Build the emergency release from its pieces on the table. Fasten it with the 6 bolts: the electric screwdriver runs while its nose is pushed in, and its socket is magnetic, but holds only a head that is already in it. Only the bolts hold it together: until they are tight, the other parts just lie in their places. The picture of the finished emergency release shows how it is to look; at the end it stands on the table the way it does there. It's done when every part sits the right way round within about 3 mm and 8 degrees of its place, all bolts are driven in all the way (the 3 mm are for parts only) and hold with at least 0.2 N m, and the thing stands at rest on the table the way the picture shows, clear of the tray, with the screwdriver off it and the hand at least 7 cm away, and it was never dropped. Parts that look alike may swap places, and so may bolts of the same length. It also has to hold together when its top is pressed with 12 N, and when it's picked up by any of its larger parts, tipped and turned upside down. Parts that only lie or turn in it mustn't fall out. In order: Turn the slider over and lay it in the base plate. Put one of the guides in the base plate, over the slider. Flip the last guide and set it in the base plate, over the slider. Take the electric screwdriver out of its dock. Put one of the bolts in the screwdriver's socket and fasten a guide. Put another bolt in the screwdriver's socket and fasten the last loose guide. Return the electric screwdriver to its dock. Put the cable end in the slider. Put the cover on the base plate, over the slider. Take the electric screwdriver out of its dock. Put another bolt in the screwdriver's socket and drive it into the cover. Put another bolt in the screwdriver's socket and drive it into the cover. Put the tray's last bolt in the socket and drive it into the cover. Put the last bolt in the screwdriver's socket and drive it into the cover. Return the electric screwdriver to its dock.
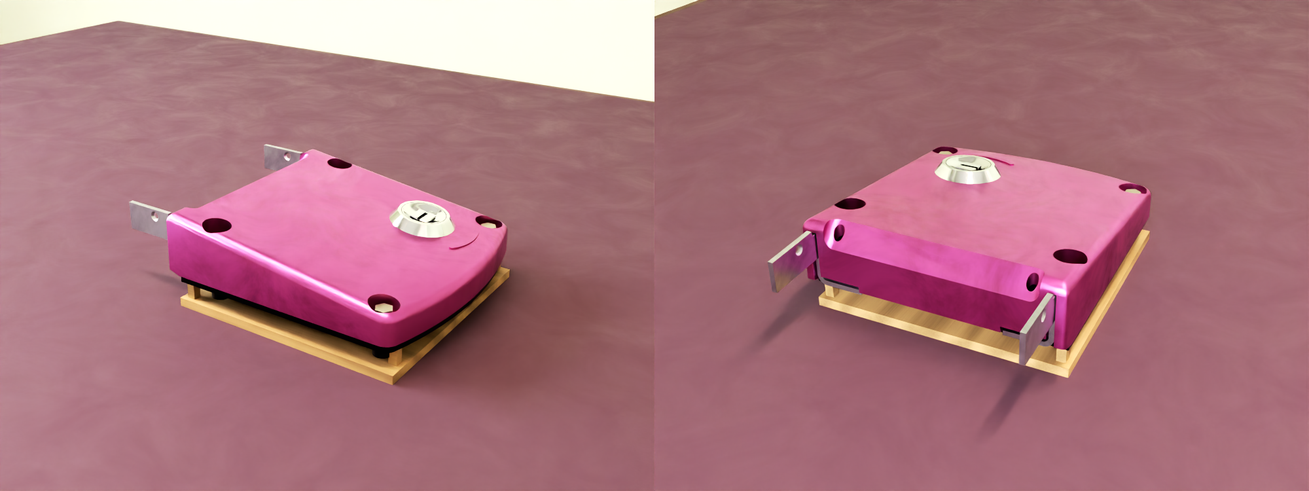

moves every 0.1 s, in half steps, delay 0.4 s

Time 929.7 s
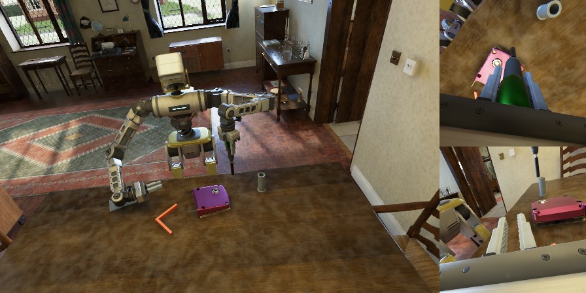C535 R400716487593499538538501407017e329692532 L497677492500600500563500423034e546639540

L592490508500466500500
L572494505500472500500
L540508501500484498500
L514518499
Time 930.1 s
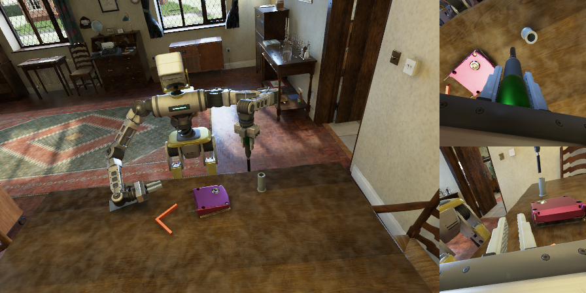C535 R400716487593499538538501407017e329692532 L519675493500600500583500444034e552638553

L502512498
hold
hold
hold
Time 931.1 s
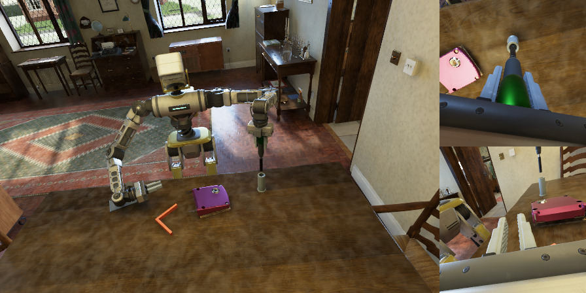C535 R400716487593499538538501407017e329692532 L532676494500600500591500459034e554640560

E597465
E568475
hold
hold
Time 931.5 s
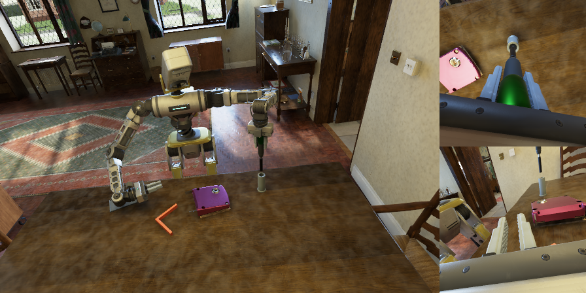C535 R400716487593499538538501407017e329692532 L532676494500600500591500459034e554640560

hold
hold
hold
hold
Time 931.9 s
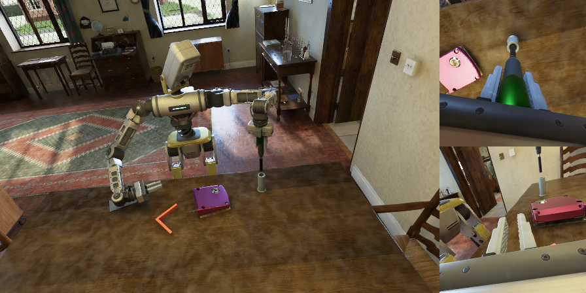C535 R400716487593499538538501407017e329692532 L532676494500600500591500459034e554640560

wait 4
L500502500
L500516500
L501534501
L500552503
L500566503499500501500
L500570503
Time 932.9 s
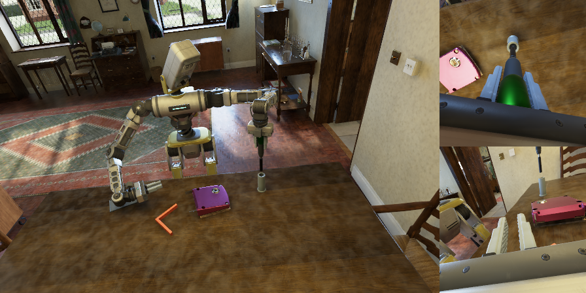C535 R400716487593499538538501407017e329692532 L532677494500600500591500459034e554640560

L500570503
L501570501
L503568500
L504550499
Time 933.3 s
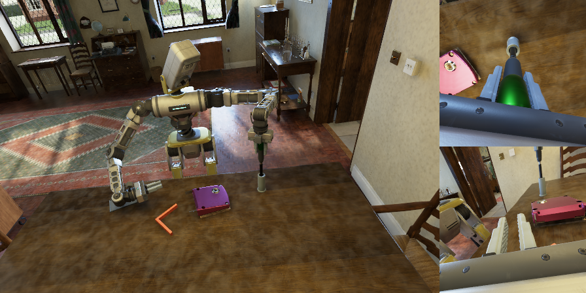C535 R400716487593499538538501407017e329692532 L532687494500600500591500459034e555642562

L501530499
L500520500
L499514501
L500508503
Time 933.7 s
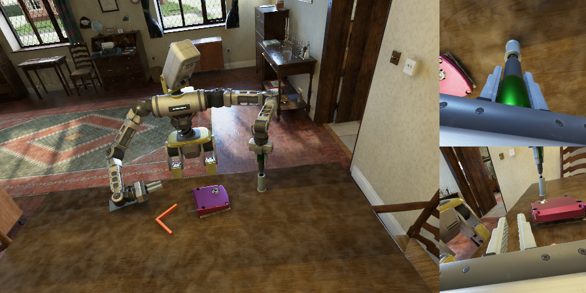C535 R400716487593499538538501407017e329692532 L532703495500600500591500459034e555646563

hold
hold
hold
L503502503501500499518
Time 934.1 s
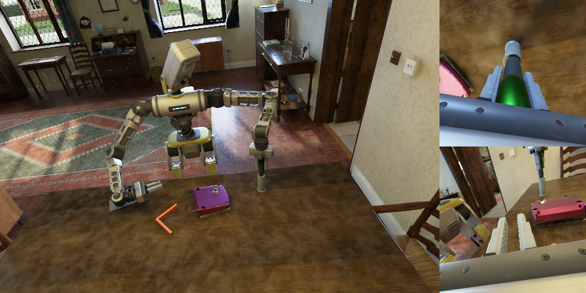C535 R400716487593499538538501407017e329692532 L532709494499600499591500459034e555647563

hold
hold
hold
hold
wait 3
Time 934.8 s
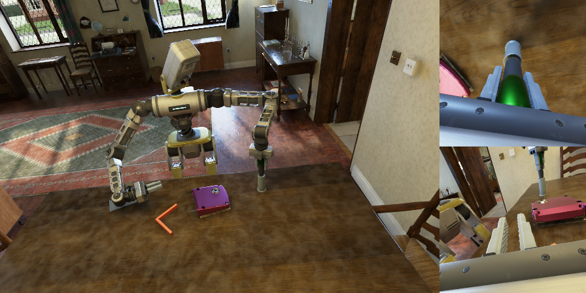C535 R400716488593499538538501407017e330692532 L532709494499600499591500459053e555647563

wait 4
L499490499
L497478500
L497460500
L499444499
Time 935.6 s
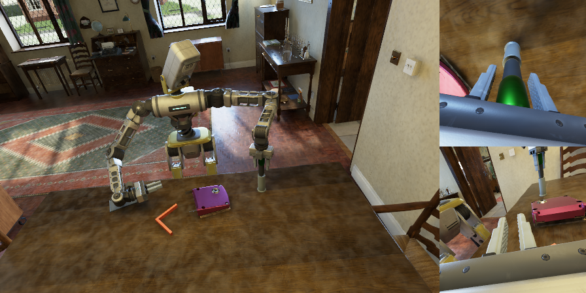C535 R400716488593499538538501407017e330692532 L532709495500600499591500459052e555647563

L497430497
L499422499
L501420499
L503426500
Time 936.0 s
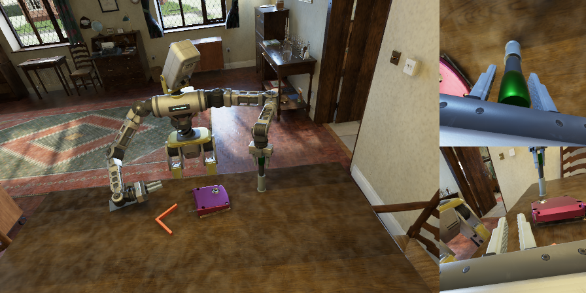C535 R400716488593499538538501407017e329692532 L532705495500600499591500459052e555646563

L503442500
L500460500
L500480500
hold
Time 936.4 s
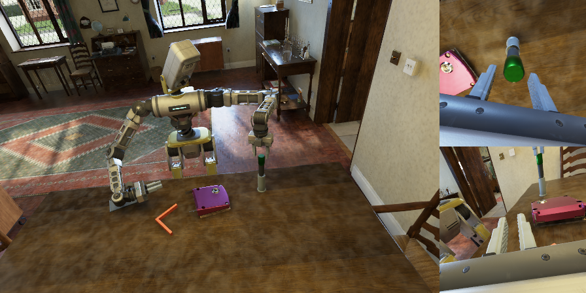C535 R400716488593499538538501407017e329692532 L532686494500600499591500459052e555643562

L500500500
hold
hold
hold
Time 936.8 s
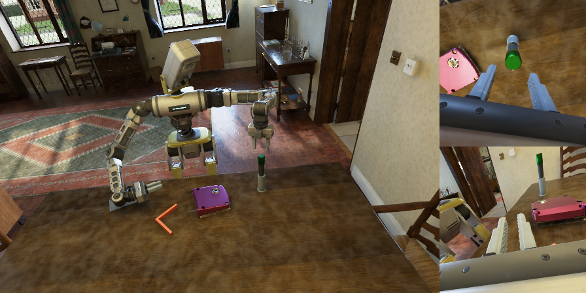C535 R400716488593499538538501407017e329692532 L532679494500600499591500459052e555642561

hold
hold
hold
hold
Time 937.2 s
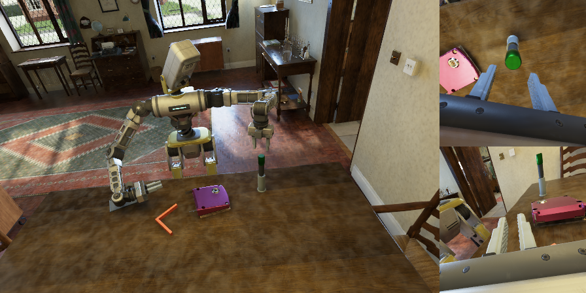C535 R400716488593499538538501407017e329692532 L532679494500600499591500459052e555642561

hold
hold
hold
hold
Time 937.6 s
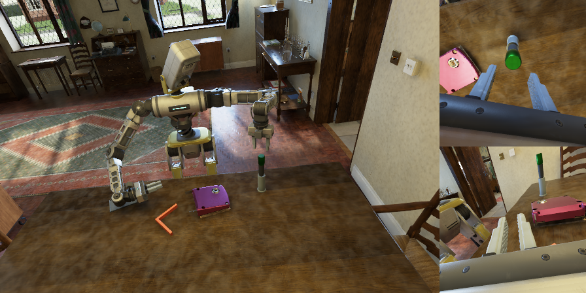C535 R400716488593499538538501407017e329692532 L532679494500600499591500459052e555642561

done
